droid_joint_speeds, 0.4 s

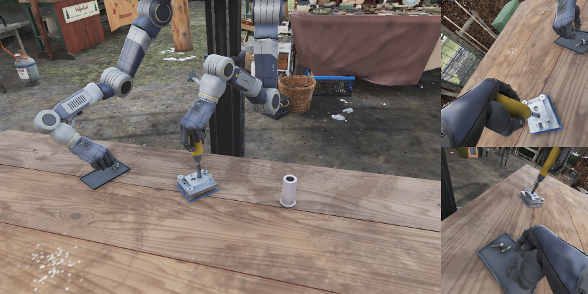R joints 32 46 -24 37 50 -104 -100, 472 -293 33, -25 0 -97, 1 100 0, 4, tips 17 33 106, 18 61 108, 6 43 74, -10 40 66, -21 39 60. L joints 4 22 -25 105 12 -90 -5, 471 59 169, -3 5 -100, -87 50 5, 28, tips 17 -24 124, 24 -67 125, 6 -66 125, -11 -43 56, -22 -42 51. Torso joints 620. Base. Camera 1216 359 662, -81 -24 -54, -26 96 -4

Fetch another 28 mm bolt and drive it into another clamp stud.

[-0.31, 0.21, -0.24, -0.29, -0.07, -0.22, -0.69, 0.96, 0.000, 0.000, 0.000, 0.000, 0.000, 0.000, 0.000, 0.000, 0.000, 0.000, 0.000, 0.000, 0.000, 0.000, 0.000, 0.00, 0.00, 0.00, 0.00, 0.00, 0.00, 0.00, 0.87, 0.000, 0.000, 0.000, 0.000, 0.000, 0.000, 0.000, 0.000, 0.000, 0.000, 0.000, 0.000, 0.000, 0.000, 0.000, 0.000, 0.000, 0.000, 0.000]
